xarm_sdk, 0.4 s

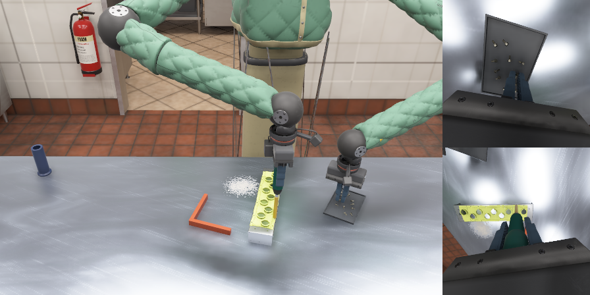R 760 -78 199, 1 1 -100, 100 0 1, 34. L 632 150 15, 0 0 -100, -48 -88 0, 7. Base. Camera 1618 -223 877, -83 -1 -56, -1 100 0
right.set_servo_cartesian([760.1, -77.5, 199.3, 179.6, -0.3, 89.8])
right.set_gripper_position(266)
left.set_servo_cartesian([632.3, 150.5, 15.4, 179.7, 0.1, -28.4])
left.set_gripper_position(51)
base.move(0.0, 0.0, 0.0)

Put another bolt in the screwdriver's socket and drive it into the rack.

right.set_servo_cartesian([760.6, -78.2, 197.8, 179.8, -0.3, 89.8])
right.set_gripper_position(0)
left.set_servo_cartesian([632.7, 149.3, 15.5, 179.8, 0.0, -28.4])
left.set_gripper_position(111)
